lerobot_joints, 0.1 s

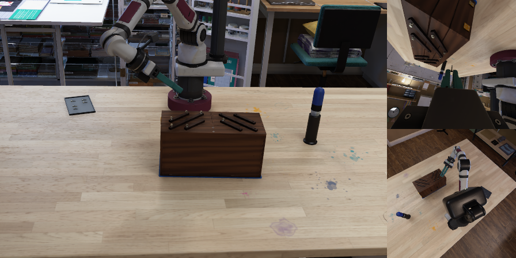R joints 33 40 81 -9 122 -17, 354 -73 229, -17 76 -63, -93 -34 -16, 6. Camera 1669 -161 808, -87 9 -48, 8 100 4
{"j1.pos": 33.1, "j2.pos": 40.0, "j3.pos": 80.8, "j4.pos": -8.6, "j5.pos": 122.4, "j6.pos": -16.5, "grip.pos": 7}

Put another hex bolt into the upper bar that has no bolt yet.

{"j1.pos": 27.0, "j2.pos": 44.7, "j3.pos": 77.9, "j4.pos": -5.6, "j5.pos": 127.6, "j6.pos": -14.4, "grip.pos": 1}
